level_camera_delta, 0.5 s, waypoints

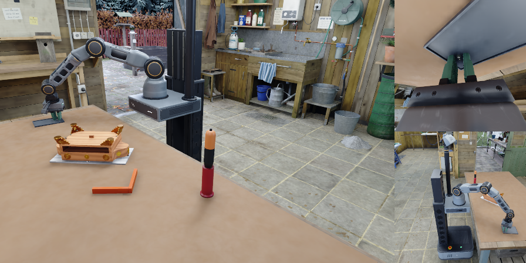R -794 530 1432, -3 98 21, -98 1 -18, 16. Base. Camera 549, 1 39 92, 100 -3 0

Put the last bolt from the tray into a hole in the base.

R500496500501500500495 B500500500
